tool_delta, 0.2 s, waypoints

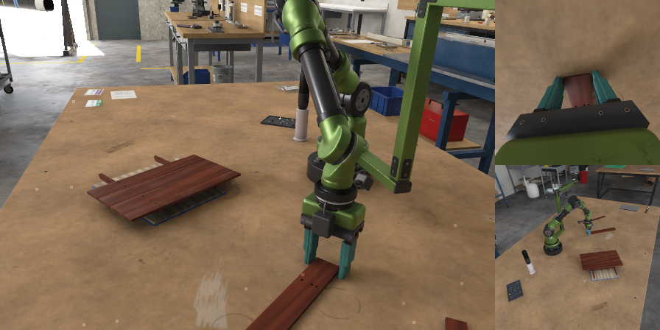R 150 447 604, 0 100 0, 81 0 -59, 56. Camera 459, 1 40 92, 100 -2 0

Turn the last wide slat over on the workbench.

R500500501500500501482
